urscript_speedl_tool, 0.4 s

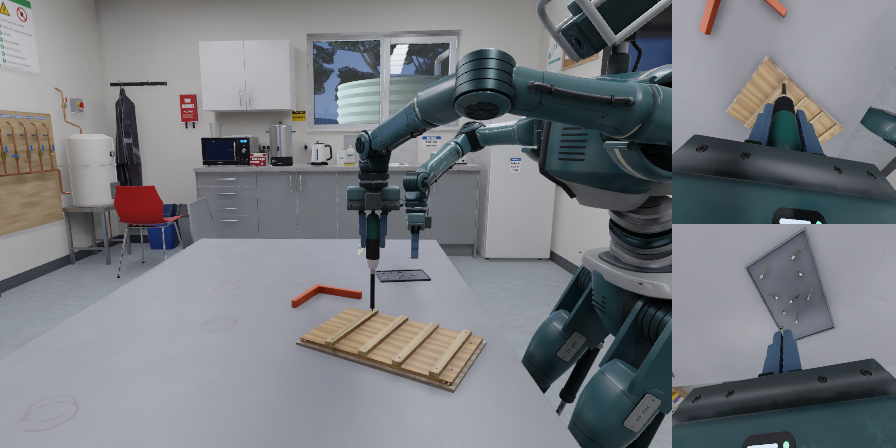R 226 330 1229, -3 99 -14, 14 15 98, 2. L 78 220 927, 0 100 0, 100 0 -8, 30. Base. Camera 404, 0 19 98, 100 1 0

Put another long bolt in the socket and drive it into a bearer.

speedl(in_tool([0.033, -0.063, -0.017, 0.27, 0.08, -1.01]), a=5) # right
rq_move(255) # right
speedl(in_tool([-0.003, 0.000, 0.016, 0.00, 0.00, 0.00]), a=5) # left
rq_move(255) # left
set_base([0.000, 0.000, 0.000])
